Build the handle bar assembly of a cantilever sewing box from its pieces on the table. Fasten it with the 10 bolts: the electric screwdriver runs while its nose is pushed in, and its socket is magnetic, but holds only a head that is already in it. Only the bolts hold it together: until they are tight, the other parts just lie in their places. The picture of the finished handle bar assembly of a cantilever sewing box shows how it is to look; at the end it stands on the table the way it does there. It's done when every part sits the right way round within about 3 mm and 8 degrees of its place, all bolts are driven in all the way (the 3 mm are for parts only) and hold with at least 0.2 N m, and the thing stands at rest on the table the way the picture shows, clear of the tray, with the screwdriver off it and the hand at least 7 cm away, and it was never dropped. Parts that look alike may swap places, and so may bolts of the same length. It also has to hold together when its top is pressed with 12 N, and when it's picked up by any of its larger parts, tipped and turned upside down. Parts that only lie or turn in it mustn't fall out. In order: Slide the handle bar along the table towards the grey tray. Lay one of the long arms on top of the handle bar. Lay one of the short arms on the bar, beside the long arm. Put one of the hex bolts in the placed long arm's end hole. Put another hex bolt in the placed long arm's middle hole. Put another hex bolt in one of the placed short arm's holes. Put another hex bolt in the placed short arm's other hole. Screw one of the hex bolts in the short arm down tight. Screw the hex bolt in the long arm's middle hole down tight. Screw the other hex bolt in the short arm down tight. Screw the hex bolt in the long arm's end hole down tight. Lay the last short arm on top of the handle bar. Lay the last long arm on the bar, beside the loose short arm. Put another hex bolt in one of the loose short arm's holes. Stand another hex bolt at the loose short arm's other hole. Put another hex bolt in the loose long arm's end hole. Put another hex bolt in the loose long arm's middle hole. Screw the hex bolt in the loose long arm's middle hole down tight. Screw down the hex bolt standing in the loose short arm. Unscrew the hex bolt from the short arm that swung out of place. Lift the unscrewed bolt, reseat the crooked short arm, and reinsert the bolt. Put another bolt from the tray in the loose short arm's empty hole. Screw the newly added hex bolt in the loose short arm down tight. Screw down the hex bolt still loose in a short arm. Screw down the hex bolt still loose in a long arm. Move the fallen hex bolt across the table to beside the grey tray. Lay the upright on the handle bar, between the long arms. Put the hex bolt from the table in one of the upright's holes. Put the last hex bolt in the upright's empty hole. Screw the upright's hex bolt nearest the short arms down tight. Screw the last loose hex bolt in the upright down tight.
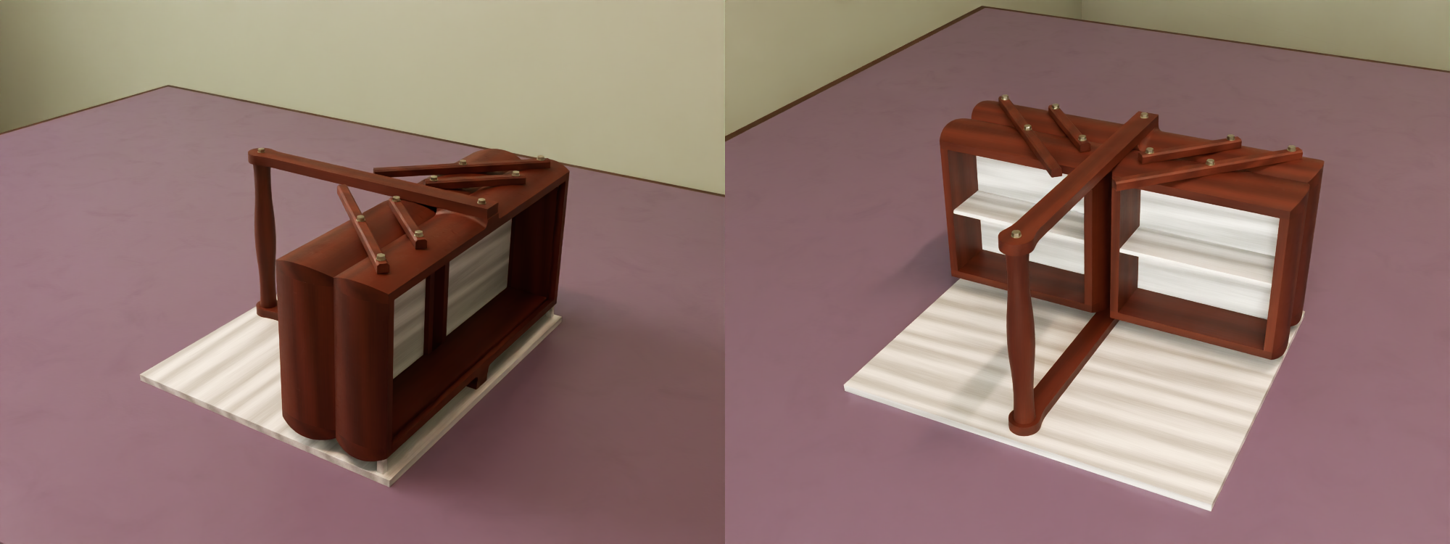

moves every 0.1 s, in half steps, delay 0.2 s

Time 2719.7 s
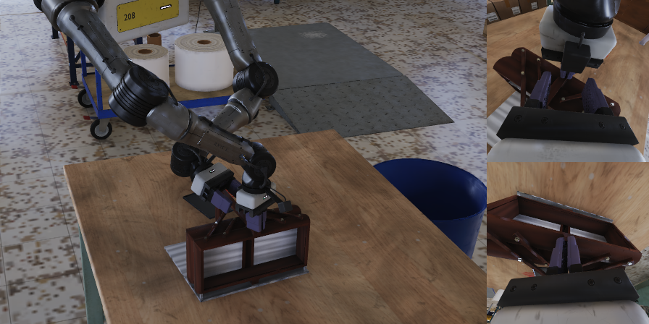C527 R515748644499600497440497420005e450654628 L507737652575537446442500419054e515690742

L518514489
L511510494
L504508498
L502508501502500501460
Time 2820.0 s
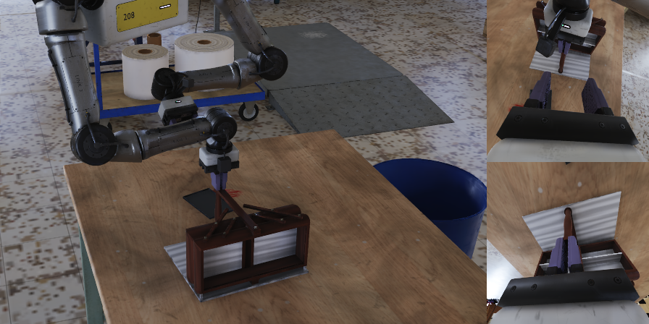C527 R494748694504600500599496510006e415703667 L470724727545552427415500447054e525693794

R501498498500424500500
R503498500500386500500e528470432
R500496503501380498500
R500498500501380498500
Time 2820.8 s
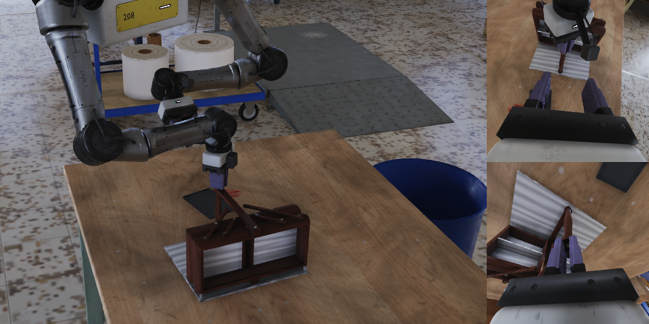C527 R494748697502600504516496599010e425692650 L470724727545551427415500447054e525693794

R497500500500382500500
R499500502502382501500
R502500501502380501500e543452469
R500498500500380500500
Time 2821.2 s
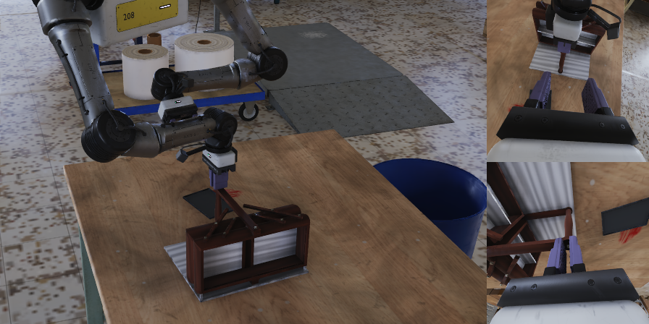C527 R492748697498600503425496566010e433684641 L470724727546551427415500447054e525693794

R500498500500382500500
R500500500500382500500
R500500500500382500500
R500498500500382500500
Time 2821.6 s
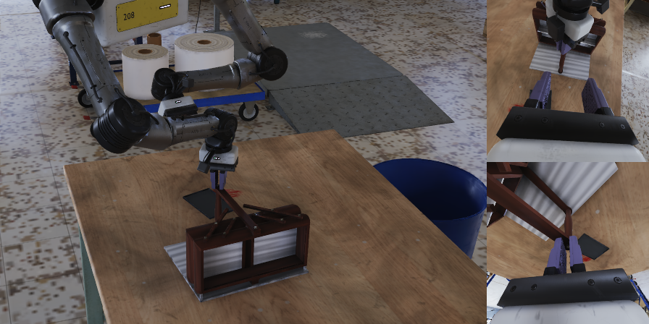C527 R491748696497600501400497494010e442674636 L470724727546551427415500447054e525693794

R500500500500380500500
R500500500500380500500e546450496
R500500500500382500500
R500498500500382500500
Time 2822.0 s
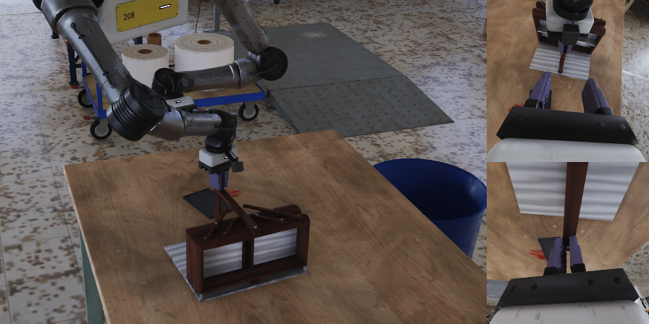C527 R490748694498600497443497418010e451663635 L470724727545551427415500447054e525694794

R500498500499380502500
R500500500500380500500
R500502500500382500490
R500502500500382500500
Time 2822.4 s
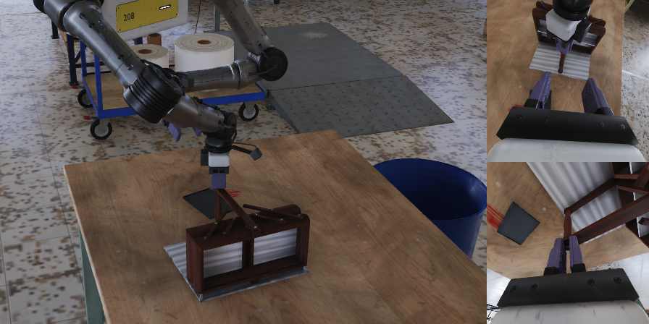C527 R492748693502600496539496408010e460653636 L470724727546551427415500447054e525694794

R500500500500392500500
R501500498499436502500
R501500498499478502500
hold
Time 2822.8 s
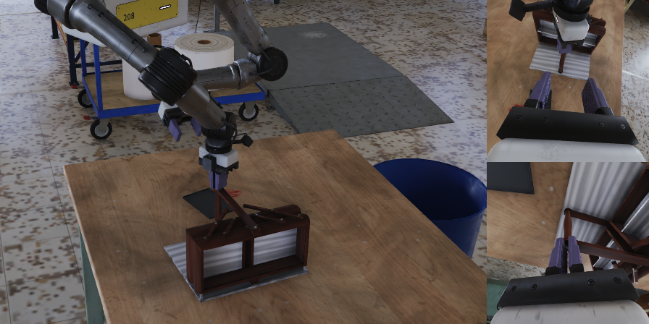C527 R493748694503600497585496448006e467646640 L470724727546551427415500447054e525694794

hold
hold
hold
hold
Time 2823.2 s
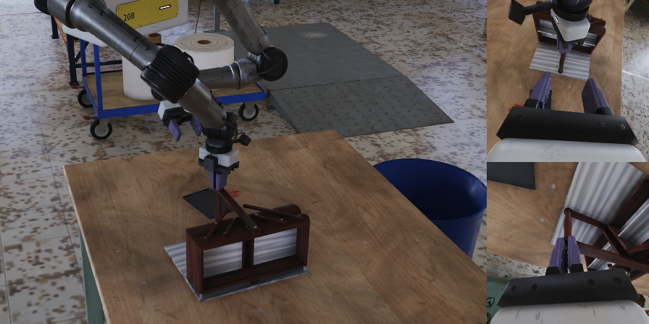C527 R493748694503600497585496448006e467646640 L470724727545552427415500447054e525694794

hold
hold
hold
hold
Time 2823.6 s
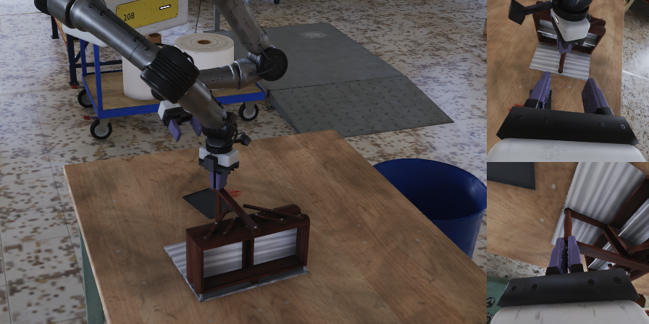C527 R493748694503600497585496448006e467646640 L470724727545552427415500447054e525694794

R500500500500526500500
R500500500500572500500
R500502500500604500500
R501502498500614500500
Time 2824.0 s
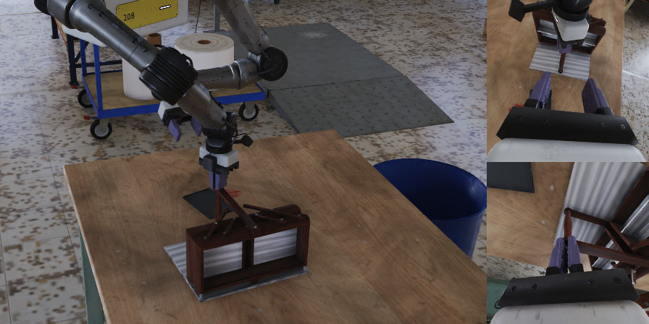C527 R492748693502600497562496422006e465649639 L470724727545551427415500447054e525694794

R503500500500616500500
R503500500500616500500
R503500500501616498500
R501500498500616497500
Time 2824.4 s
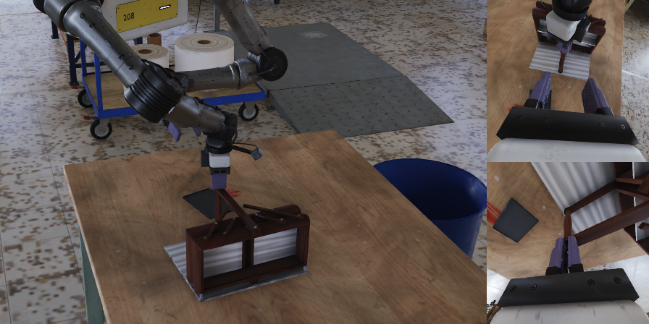C527 R491748694498600497480496402006e456658636 L470724727545552427415500447054e525694794

R501500498498616499500
R501500498500616500500e465540504
R501500498500616500500
R501500498500616500500
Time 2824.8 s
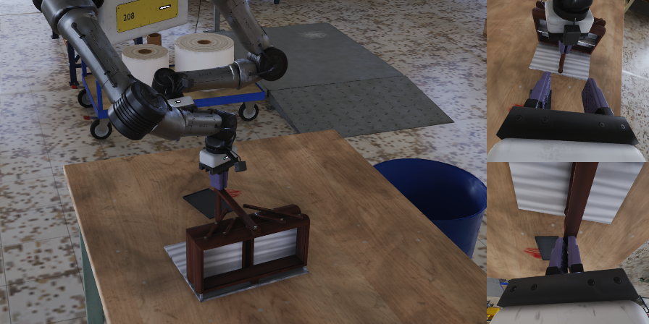C527 R490748695497600499418496444006e447668635 L470724727545552427415500447054e525694794

R501500498500616500500
R501500498500616500500
R501500498500616500500
R501500498500616500500
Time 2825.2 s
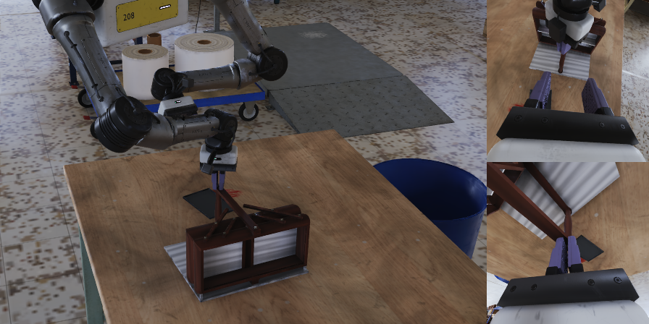C527 R491748697497600502407496537006e438678638 L470724727545552427415500447054e525694794

R501500498500616500500e465538525
R501500498500616500500
R501500498500616500500
R501500498498616499500
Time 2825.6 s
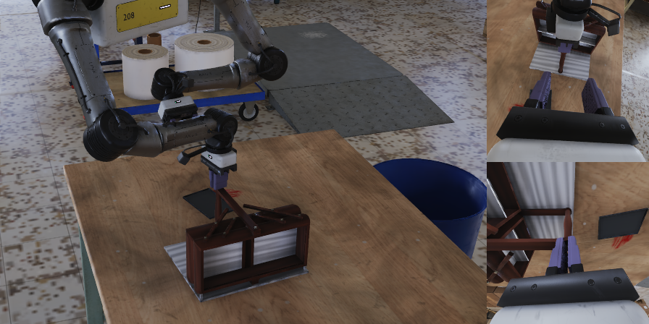C527 R492748697499600504469495595006e430687644 L470724727545552427415500447054e525693794

R501500498498616499500
R501500498500614500500e467536543
R500500497500614500500
R500500497498616499500
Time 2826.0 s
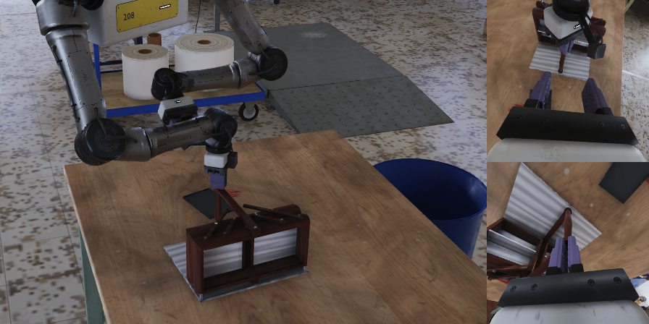C527 R494748696502600504543496590006e422695653 L470724727545552427415500447054e525693794

R501500498498616499500e471530557
R501500498500616500500
R501500498500616500500
R501500498498616499500e478524571
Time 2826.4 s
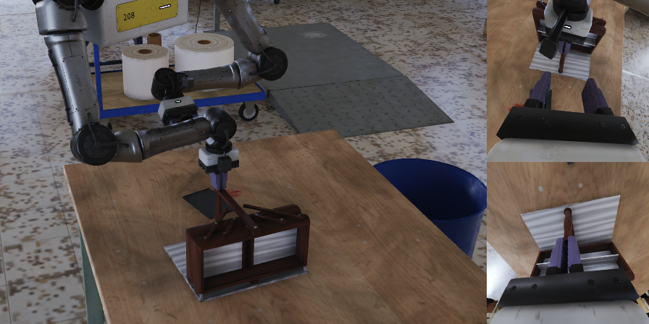C527 R494748695504600501599496514006e416702666 L470724727546552427415500447054e525693794

R500500497498564499515
R500498497500470500504
R500498497500404500500
R500496497500384500500e526472425
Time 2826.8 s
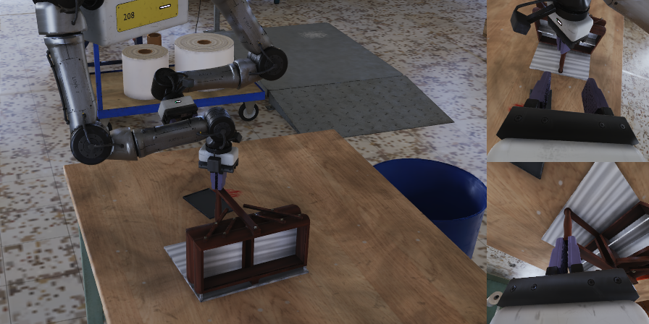C527 R494748694504600500600496496008e413705673 L470724727546551427415500447054e525693794

R500496500500382500500
R500498503500382500500
R500500503500382500500
R500500500500382500500e536462444
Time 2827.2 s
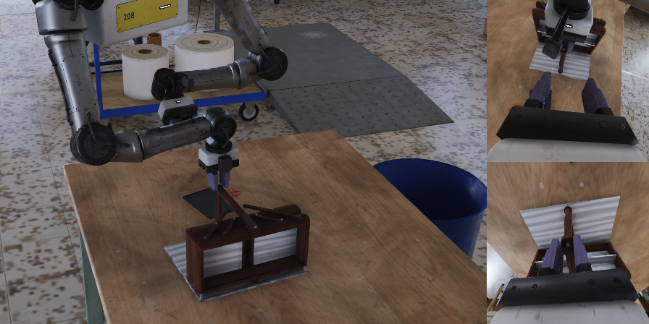C527 R494748696504600502566496575021e419699658 L470724727545551427415500447054e525693794

R500500500502384501500
R500500500502384501500
R500500500500384500500
R500500500500384500500e542456462
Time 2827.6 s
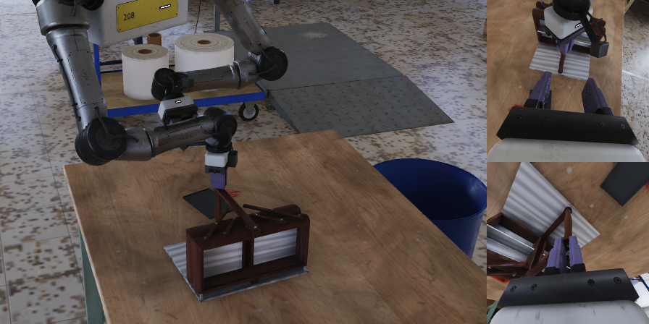C527 R493748697501600504496496600010e426690647 L470724726546551427415500447054e525693794

R500500500500384500500
R501498498500384500500
R500498500499384502500
R500500500499384502500
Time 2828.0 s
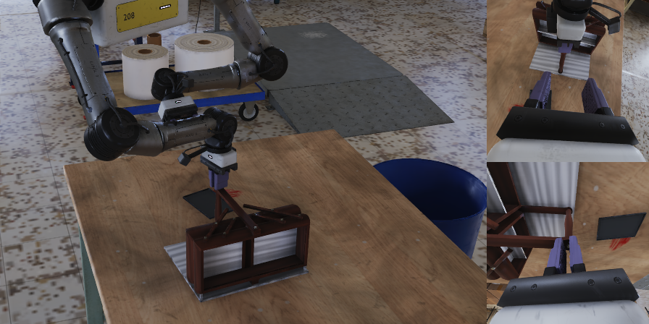C527 R491748697498600503421497561010e435681640 L470724726546551427415500447054e525693794

R500500500502386501500
R500500500502384501500e543452485
R502500501500384500500
R502498501500384500500
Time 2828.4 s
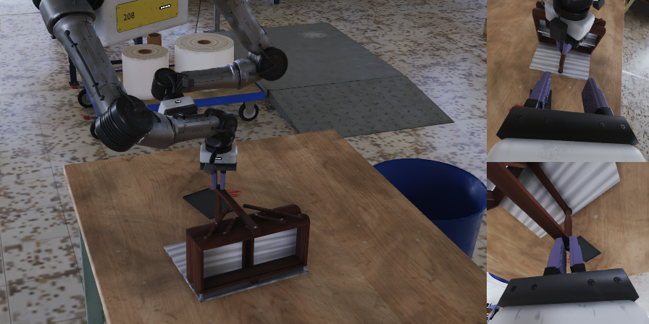C527 R490748695496600499406496467010e444672636 L470724726545551427415500447054e525694794

R500498500500384500500
R500498500500384500500
R500500500500384500500
R499500502500384500500
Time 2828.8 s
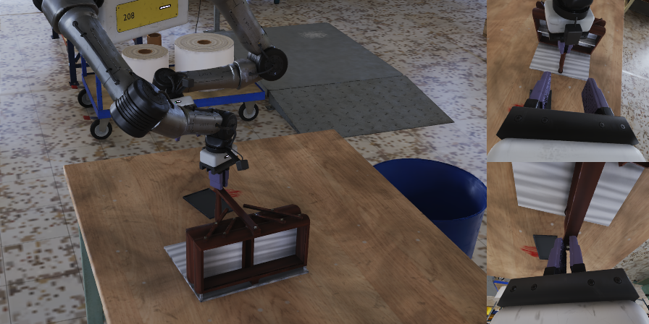C527 R491748694498600497454496411010e452662635 L470724726546551427415500447054e525694794

R500502500500384500500
R500502500502384501500
R500502500499384502490
R500500500500386500500e544452523
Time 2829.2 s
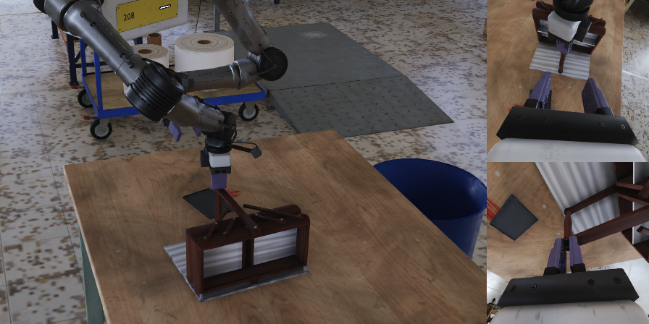C527 R492748693501600497539496408010e461652637 L470724727546551427415500447054e525694794

R500500500500412500500
R501500498500456500500
hold
hold
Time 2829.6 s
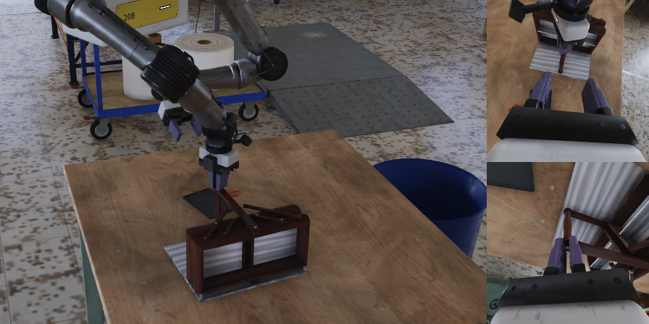C527 R493748694503600498586496449006e467645640 L470724727545551427415500447054e525694794

hold
hold
hold
hold
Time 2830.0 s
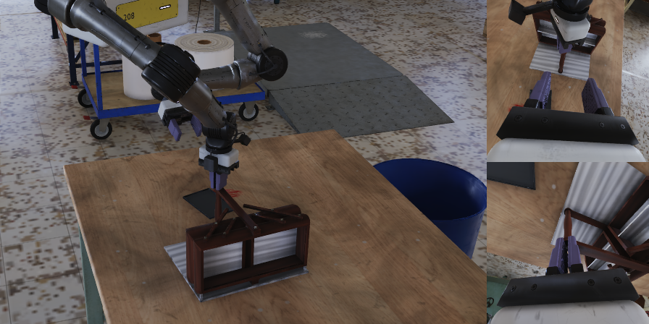C527 R493748694503600498586496448006e467645640 L470724727545551427415500447054e525694794

hold
hold
hold
R500500500500508500500
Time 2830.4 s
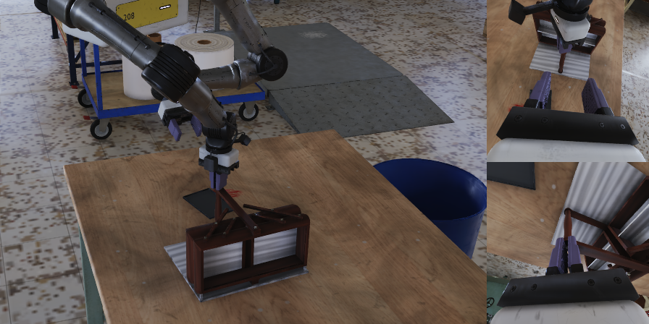C527 R493748694503600498585496448006e467645640 L470724727545551427415500447054e525694794

R500500500500548500500
R500502500500592500500
R500502500500614500500
R500502500500618500500
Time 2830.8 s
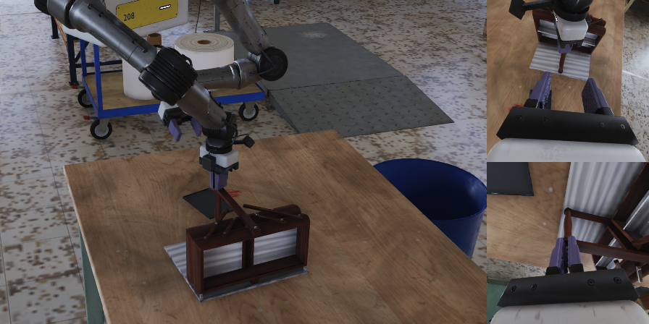C527 R492748693502600497562496422006e464649638 L470724727545551427415500447054e525694794

R500500500500616500500
R500500500500616500500
R500502500500618500500
R501502498500618500500
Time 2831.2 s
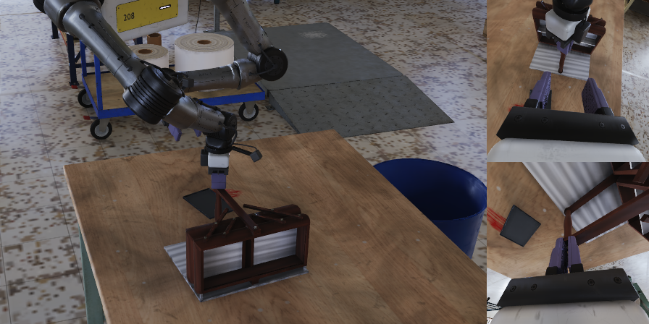C527 R491748694499600497480496402006e455659635 L470724727545552427415500447054e525694794

R501502498500618500500
R501502498500618500500
R501502498500618500500
R500502500498616499500
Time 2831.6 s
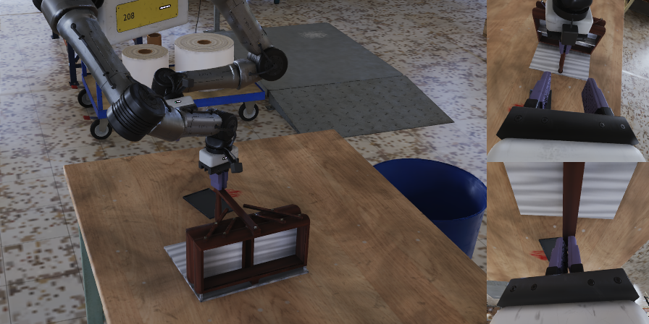C527 R490748695496600500407496464006e446669635 L470724727545552427415500447054e525694794

R501502498498616499500e463540515
R501502498500618500500
R501500498500618500500
R501500498500616500500
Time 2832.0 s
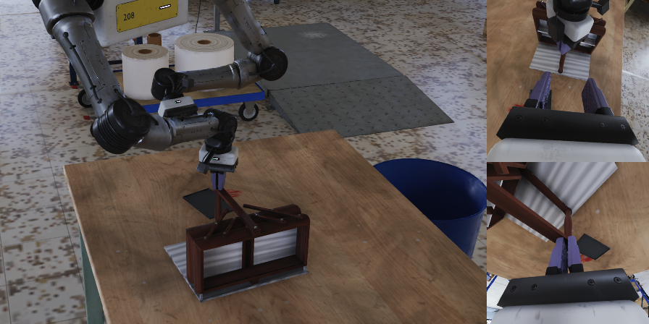C527 R491748697497600502408496539006e437679639 L470724727545552427415500447054e525693794

R503500500500616500500
R503502500498618499500e465540531
R503502500498618499500
R501500498501616498500
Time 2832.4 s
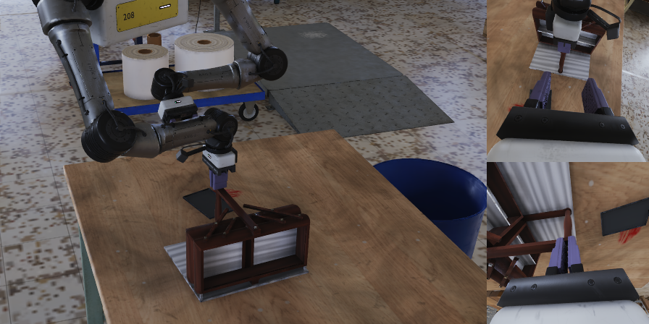C527 R493748697500600504483496598006e429688645 L470724727545552427415500447054e525693794

R501502498500616500500
R501502498498618499500
R501502498498618499500e469532550
R501502498500616500500
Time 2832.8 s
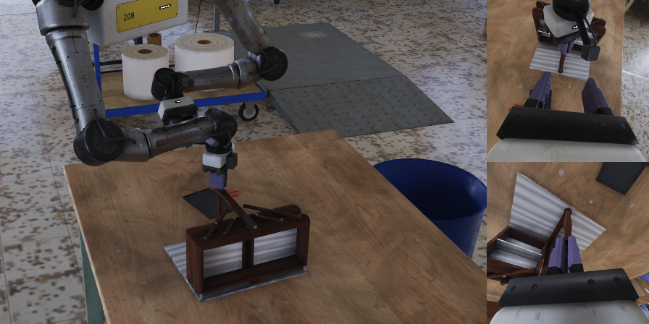C527 R494748696503600503565496575006e421697655 L470724727545552427415500447054e525694794

R501502498500616500500
R501500498500618500500
R503502497498616499500e479524569
R503502497497600500505
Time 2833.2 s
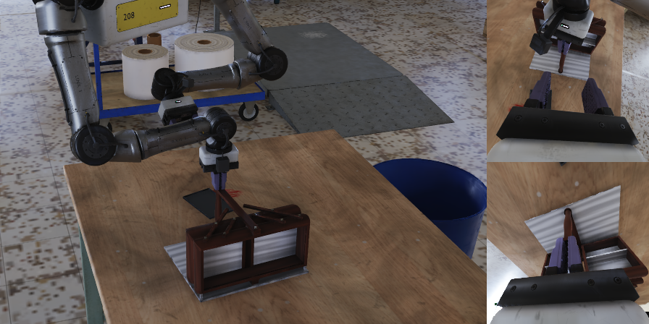C527 R494748694504600501600496509005e415703669 L470724727546552427415500447054e525693794

R501500498500520500500
R501500498500432500500e513486452
R501500498498388499500
R500496500500380500500
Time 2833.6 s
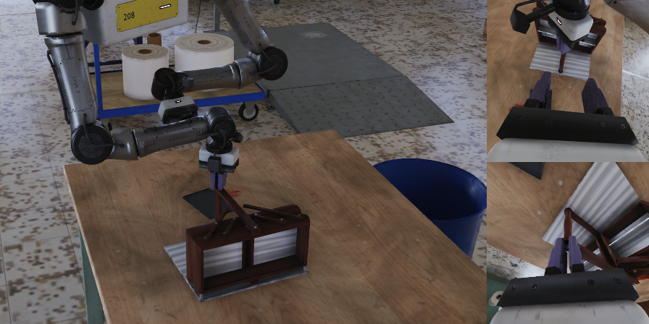C527 R494748694504600499600496491009e414704672 L470724727545551427415500447054e525693794

R500496503503380500500e530468430
R502498501503382500500
R501500498500382500500
R499500502500382500500
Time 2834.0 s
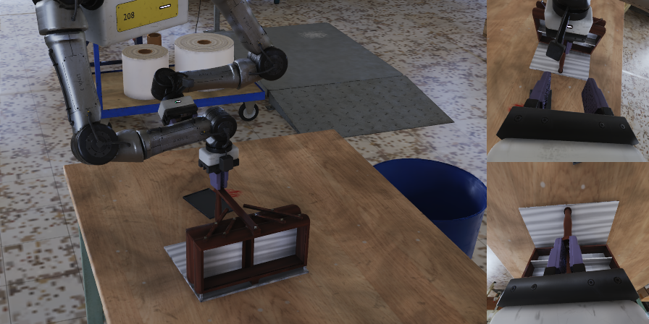C527 R494748696503600503561496579009e420698657 L470724726546551427415500447054e525693794

R499500502502384501500e537460450
R500498500502384501500
R501498498500382500500
R500500500500382500500
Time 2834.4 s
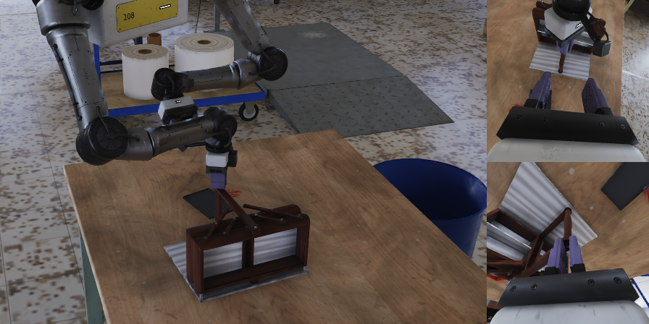C527 R493748697500600504478496597009e428689646 L470724726546551427415500447054e525693794

R500500500500384500500
R501500498500384500500e542452470
R500500500500382500500
R500500500502382501500
